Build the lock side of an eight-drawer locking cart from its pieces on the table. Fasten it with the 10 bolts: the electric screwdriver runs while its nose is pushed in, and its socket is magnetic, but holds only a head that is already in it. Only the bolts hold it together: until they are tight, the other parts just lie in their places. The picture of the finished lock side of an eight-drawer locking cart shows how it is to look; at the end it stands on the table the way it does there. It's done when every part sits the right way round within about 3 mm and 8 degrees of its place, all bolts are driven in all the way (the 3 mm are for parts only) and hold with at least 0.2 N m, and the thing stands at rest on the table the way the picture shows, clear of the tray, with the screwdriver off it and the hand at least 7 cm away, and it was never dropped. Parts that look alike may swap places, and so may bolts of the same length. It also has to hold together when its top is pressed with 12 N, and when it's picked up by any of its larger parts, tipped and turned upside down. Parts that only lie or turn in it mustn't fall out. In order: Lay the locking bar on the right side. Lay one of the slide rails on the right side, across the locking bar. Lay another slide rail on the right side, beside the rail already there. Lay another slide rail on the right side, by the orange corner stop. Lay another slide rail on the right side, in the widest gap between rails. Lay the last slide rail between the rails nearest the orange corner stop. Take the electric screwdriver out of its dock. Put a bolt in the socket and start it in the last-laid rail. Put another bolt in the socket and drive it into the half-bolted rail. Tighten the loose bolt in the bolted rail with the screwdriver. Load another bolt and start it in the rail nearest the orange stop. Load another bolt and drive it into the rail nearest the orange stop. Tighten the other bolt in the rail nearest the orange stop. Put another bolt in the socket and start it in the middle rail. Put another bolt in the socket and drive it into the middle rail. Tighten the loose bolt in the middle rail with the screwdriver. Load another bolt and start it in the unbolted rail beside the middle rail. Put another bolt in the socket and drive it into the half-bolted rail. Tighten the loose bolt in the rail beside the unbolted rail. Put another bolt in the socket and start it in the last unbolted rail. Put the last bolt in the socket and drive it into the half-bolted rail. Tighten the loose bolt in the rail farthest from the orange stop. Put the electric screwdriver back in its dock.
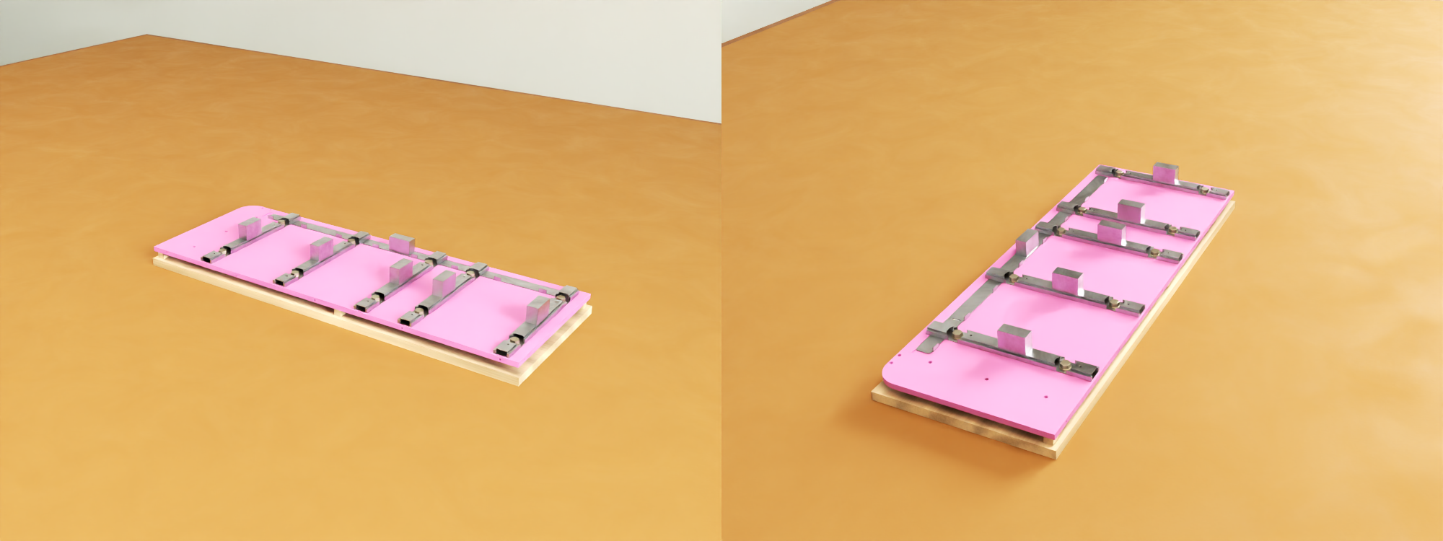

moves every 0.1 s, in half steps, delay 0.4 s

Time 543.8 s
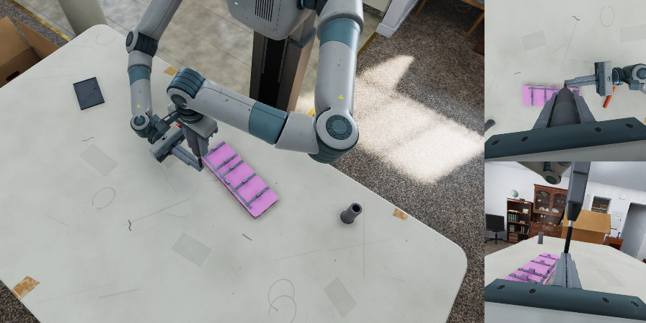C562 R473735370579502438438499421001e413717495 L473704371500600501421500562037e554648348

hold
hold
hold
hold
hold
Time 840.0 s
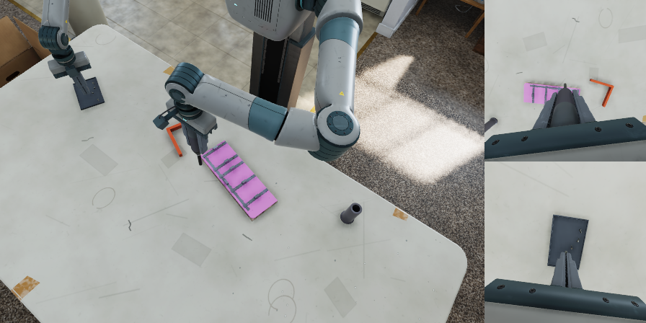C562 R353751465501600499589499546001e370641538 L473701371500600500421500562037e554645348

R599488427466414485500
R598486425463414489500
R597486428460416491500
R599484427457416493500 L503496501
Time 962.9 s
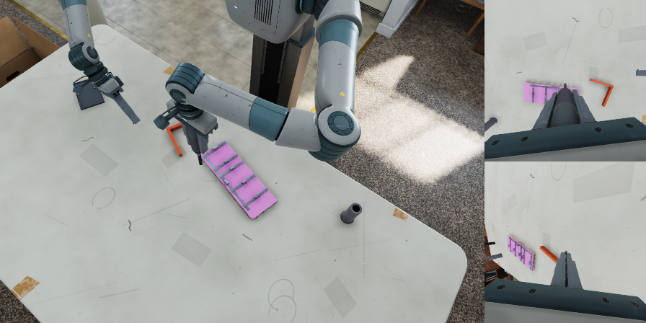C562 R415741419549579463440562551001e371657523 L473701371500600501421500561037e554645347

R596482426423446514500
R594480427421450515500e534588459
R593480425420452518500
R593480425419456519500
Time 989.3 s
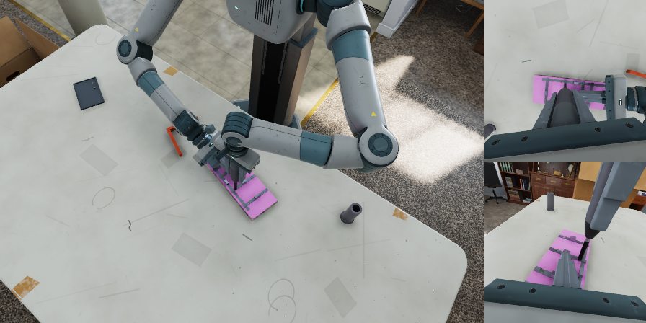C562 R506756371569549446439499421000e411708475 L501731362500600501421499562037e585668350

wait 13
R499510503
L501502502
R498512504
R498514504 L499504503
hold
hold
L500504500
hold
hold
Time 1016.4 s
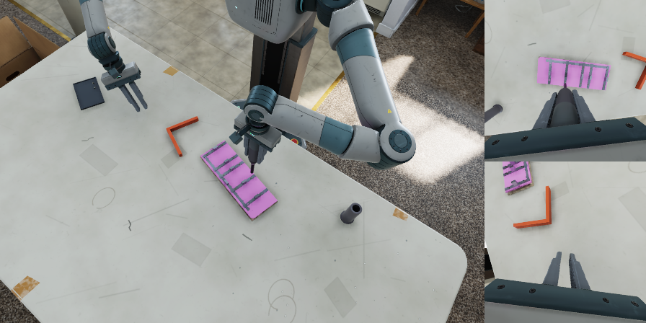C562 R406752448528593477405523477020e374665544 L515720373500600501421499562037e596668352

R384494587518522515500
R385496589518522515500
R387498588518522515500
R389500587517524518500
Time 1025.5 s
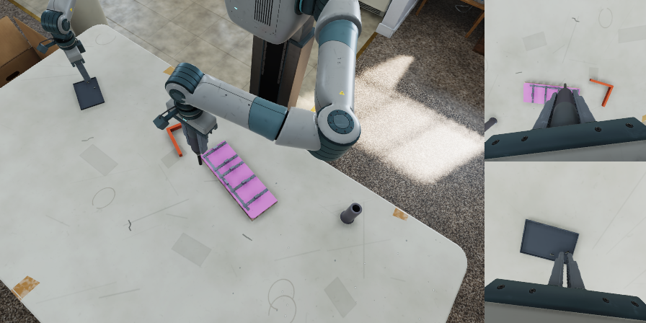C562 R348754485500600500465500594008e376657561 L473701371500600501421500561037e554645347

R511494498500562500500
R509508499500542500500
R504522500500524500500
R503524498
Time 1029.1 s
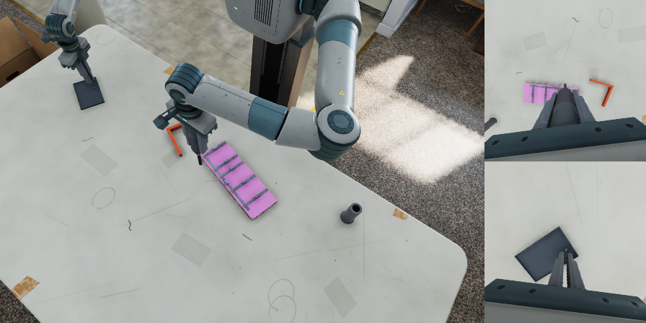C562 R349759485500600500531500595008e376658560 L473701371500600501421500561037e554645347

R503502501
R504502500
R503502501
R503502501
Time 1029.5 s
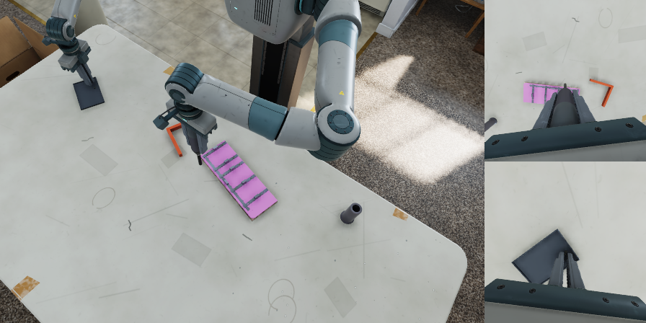C562 R349761485500600500533500595008e376659559 L473701371500600501421500562037e554645347

hold
hold
hold
hold
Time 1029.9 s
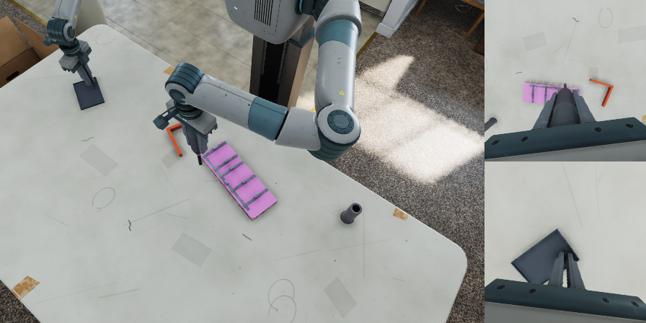C562 R349762485500600500533500595008e376660558 L473701371500600501421500561037e554645347

hold
hold
hold
hold
R503500501500500500492
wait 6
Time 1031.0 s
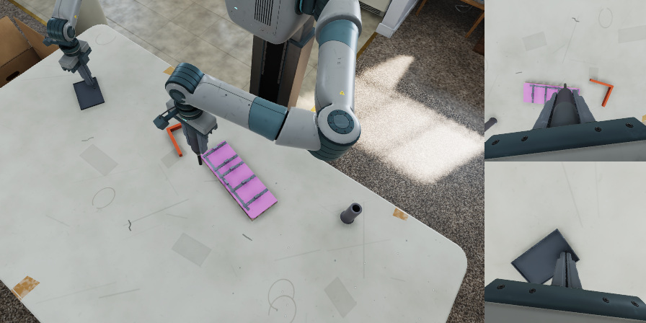C562 R349762485500600500533500595001e376660558 L473701371500600501421500562037e554645347

hold
hold
hold
hold
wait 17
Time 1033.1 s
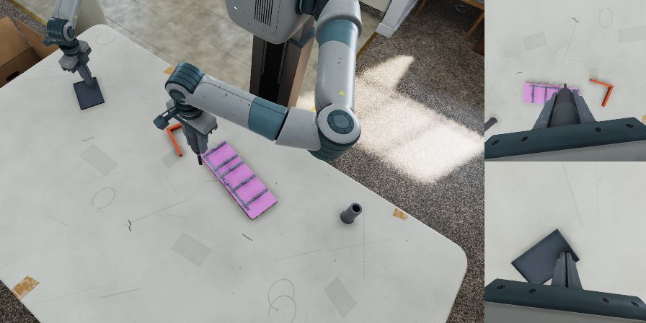C562 R349762485500600500533500595001e376660558 L473701371500600501421500561037e554645347

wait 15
R503496501
R503482501
R503462498
R506434494497496499500
R514416488496492498500
R532424475494480494500
R551446457491468489500
R574468436484450484500
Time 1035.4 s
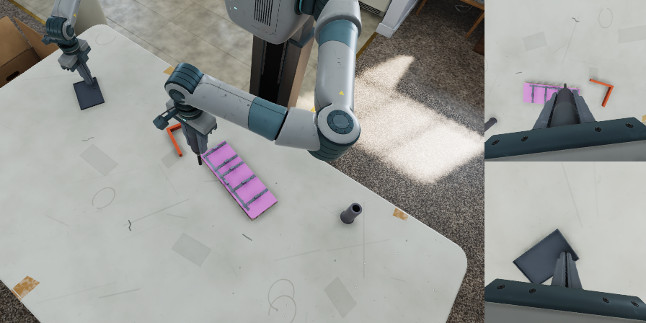C562 R349758485500600500532500595001e376658560 L472701371500600501421500562037e554645347

R589480419477438481500e492506470
R604484408472430479500
R610486402468428481500
R612486401465428483500
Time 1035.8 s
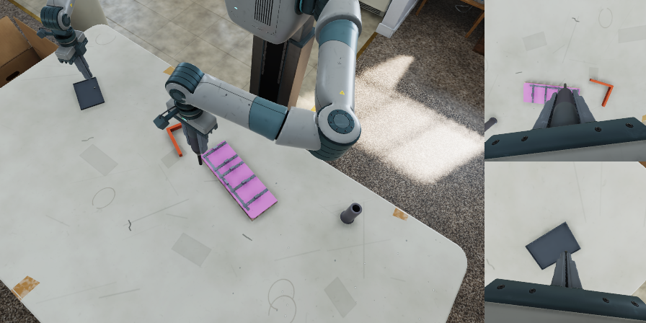C562 R357748477506600494513505599001e376656560 L473701371500600501421500561037e554645347

R612488401461430485500
R610486402460430486500
R610486402456432488500
R611486404454432492500e495532452
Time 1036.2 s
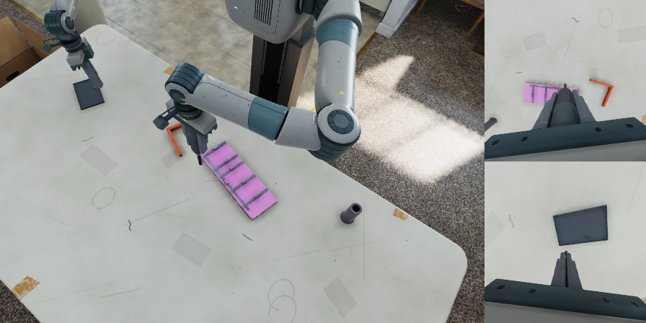C562 R372746464519597485480519596001e375658555 L473701371500600501421500562037e554644347

R608486403452434493500
R608486403449436495500
R607482401447438496500
R607482401444440500500
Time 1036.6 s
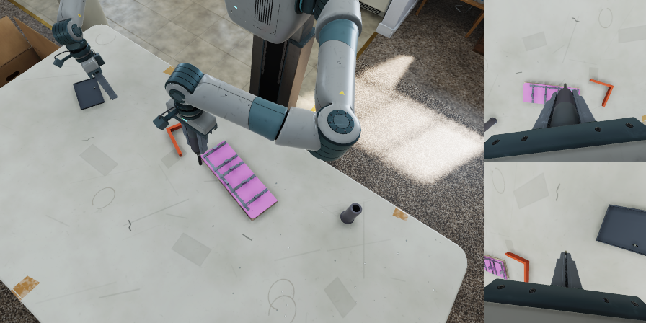C562 R389744448534590474448541575001e374663549 L473701371500600501421500561037e554644347

R609480400441442502500
R610480402439444503500
R610480402437446504500
R608482403436450505500e522564434
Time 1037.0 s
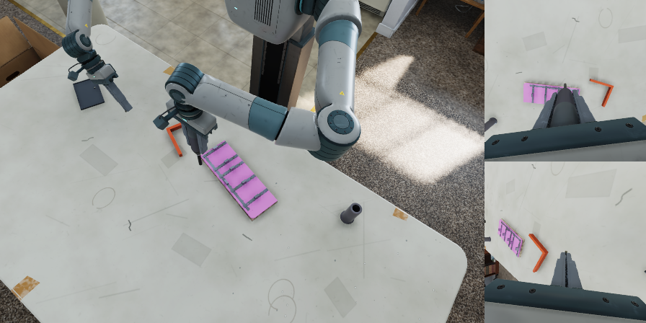C562 R406742432547581464429559538001e374669540 L473701371500600501421500561037e554645347

R608482403433452508500
R607480401432456509500
R605478402430458510500
R604478403428462511500
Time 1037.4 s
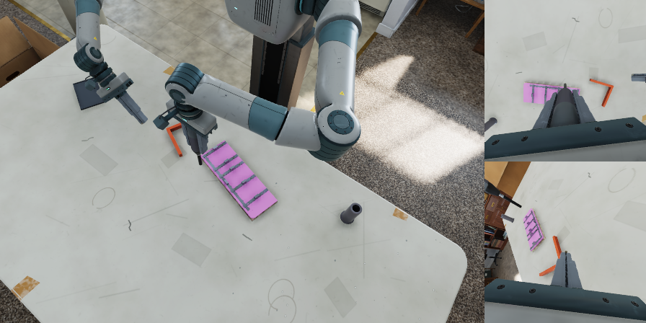C562 R423740417558568455422563494001e377679531 L473701371500600501421500561037e554645347

R604480403426464512500
R605480405425468513500
R605480405427470514500
R599482411432476514500
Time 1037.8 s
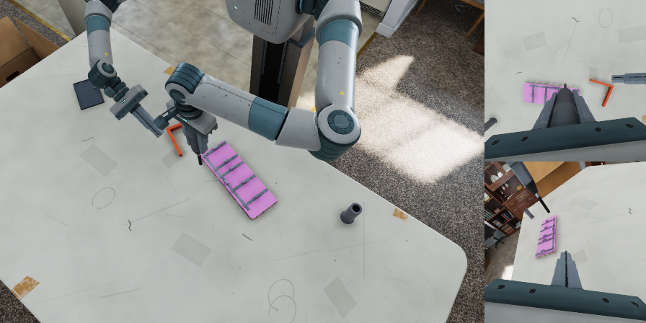C562 R439737401567553448426548453001e382691520 L473701371500600501421500562037e554644347

R591486418440482512500
R582494430455488510500
R572502440469492506500
R560506452
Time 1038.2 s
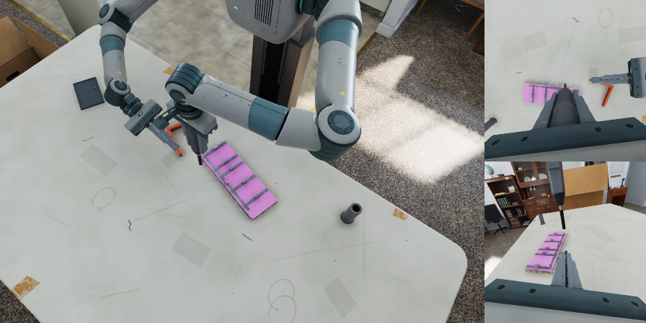C562 R456734385574535443434519427001e393705508 L473701371500600501421500561037e554644347

R548508463
R534506476
R521504488
R511502496
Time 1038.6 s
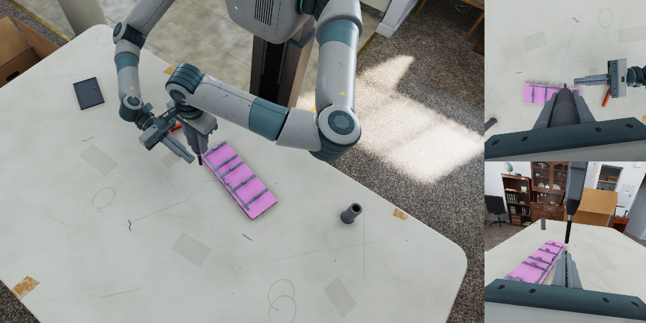C562 R468734374576526441439500421001e403713499 L473701371500600501421500562037e554644347

R506498499
R504498500
hold
hold
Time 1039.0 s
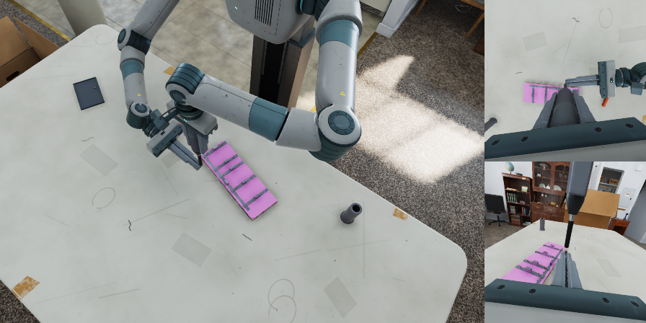C562 R472735371576526441439499421001e406715495 L473701371500600501421500562037e554644347

hold
hold
hold
hold
hold
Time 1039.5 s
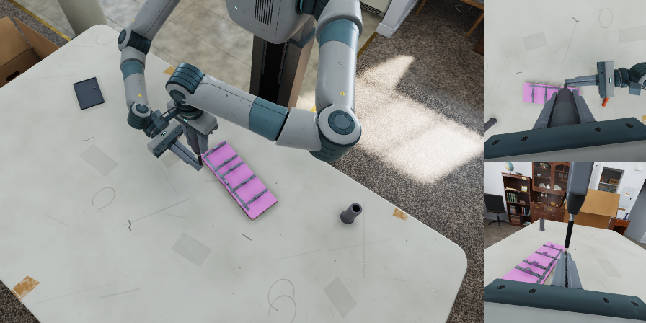C562 R472735371576526441439499421001e406715495 L473701371500600501421500562037e554644347

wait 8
L501496502
L501500502
L501502502
R501496502 L501504502
L501504502
L501506502
L501506502
L501506502
L501504502
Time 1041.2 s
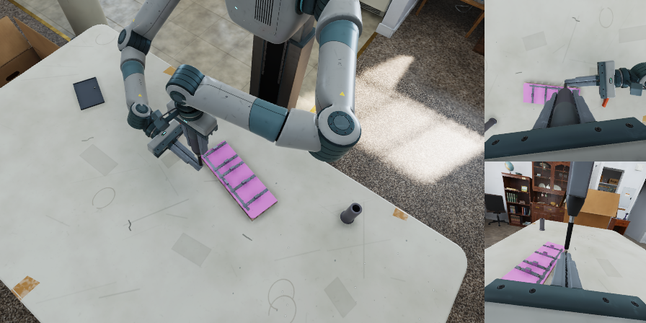C562 R472735371576526441439499421001e406714495 L473702371500600501421500561037e554645347

L501504502
L501506502
L501504502
hold
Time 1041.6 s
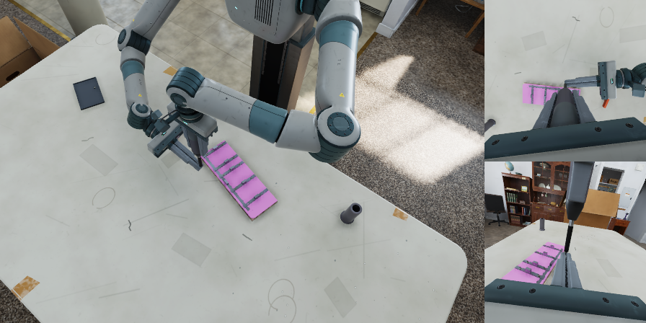C562 R472735371576526441439499421001e406714495 L473704371500600501421499562037e554646347

hold
hold
hold
hold
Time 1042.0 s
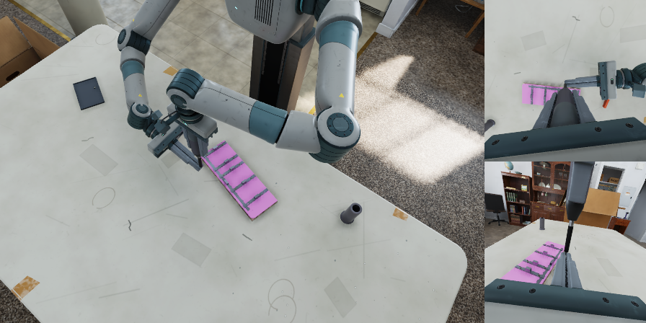C562 R472735371576527441439499421001e406714494 L473704371500600501421499561037e554646347

hold
Le495526503
hold
R502494503496500498500
R502494503494500494500
R504494502491500489500 L501504502
R504494502487500485500 L502508503
R505494501484500479500
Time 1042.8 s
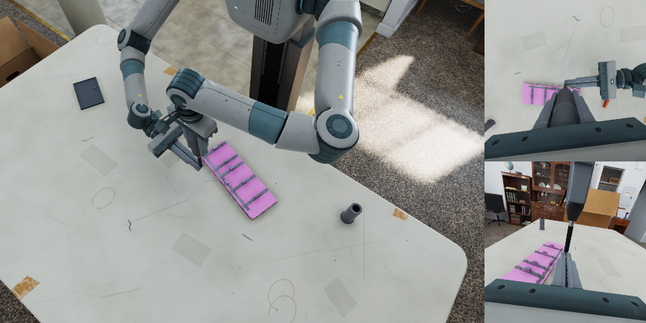C562 R472735371576527441439499421001e406714494 L473704371500600501421499561037e554649348

R505494501482500476500 L501508502
R505492501482500476500 L503506501
R505492501484500479500
R503492501488500486500
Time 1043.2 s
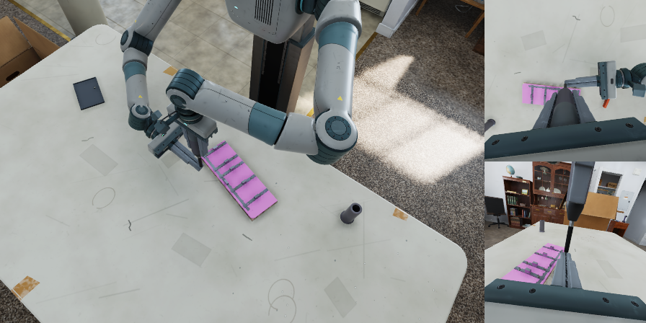C562 R473735371577520440439499421001e411719496 L473705371500600501421500561037e553650348

L501502502
R504494502495500496500 L499498503
L499494503
L499492503
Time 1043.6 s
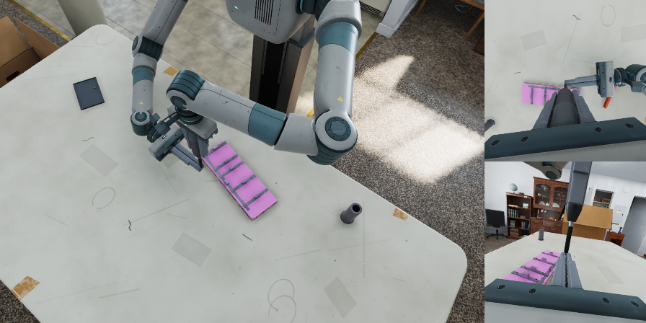C562 R473735370579505438438499421002e418725497 L473705370500600501421500561037e554650348

hold
hold
hold
R501496502
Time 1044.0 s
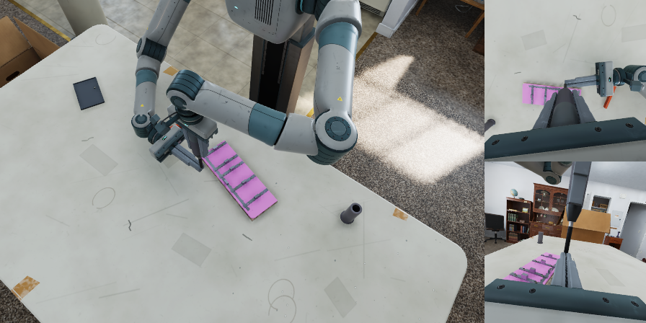C562 R473735370579503438438499421001e420726497 L473705370501600501421500561037e553649348

hold
hold
hold
hold
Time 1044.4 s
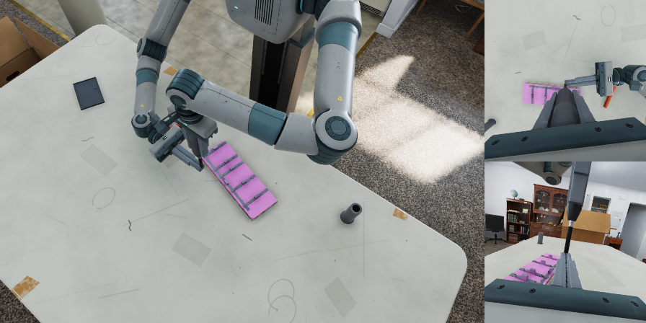C562 R473735370579502438438499421001e420726497 L473704370501600501421500561037e553649348

R502496503499500498514
hold
hold
R501498502
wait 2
